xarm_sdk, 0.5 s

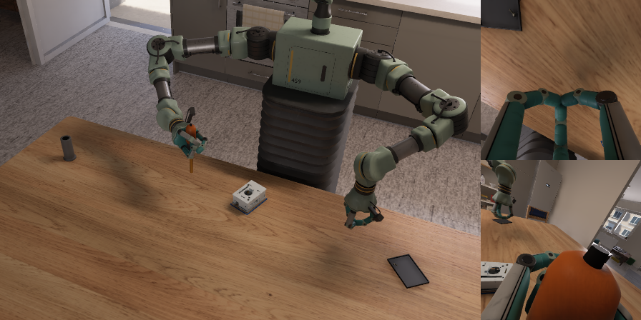R 515 -238 217, 62 79 3, 78 -61 -13, 0, tips 0 0 136, -15 -16 80, 1 -1 85. L 498 288 88, -1 -1 -100, 96 -28 0, 1, tips 0 9 131, 7 -4 131, -7 -4 130. Base. Camera 1637 313 1158, -74 -27 -61, -37 93 4
right.set_servo_cartesian([515.3, -238.1, 217.5, -78.0, -82.2, -50.1])
right.set_gripper_position(0)
right.move_thumb(0.0, 0.1, 135.8)
right.move_index(-14.9, -15.7, 79.6)
right.move_middle(1.3, -1.4, 85.5)
left.set_servo_cartesian([497.8, 287.9, 88.3, -179.8, 1.0, 73.7])
left.set_gripper_position(7)
left.move_thumb(0.0, 9.2, 131.4)
left.move_index(7.2, -4.1, 131.1)
left.move_middle(-7.3, -4.2, 130.1)
base.move(0.0, 0.0, 0.0)

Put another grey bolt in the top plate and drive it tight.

right.set_servo_cartesian([514.9, -238.3, 218.1, -78.9, -82.2, -49.0])
right.set_gripper_position(13)
right.move_thumb(0.0, 0.2, 135.7)
right.move_index(19.1, 2.8, 21.6)
right.move_middle(-13.7, 13.6, 20.5)
left.set_servo_cartesian([488.6, 150.7, 88.2, -179.6, 2.3, 86.0])
left.set_gripper_position(0)
left.move_thumb(0.0, 5.9, 129.3)
left.move_index(1.7, -0.7, 126.6)
left.move_middle(-4.2, -2.3, 128.1)
base.move(-0.1, 0.0, 0.0)
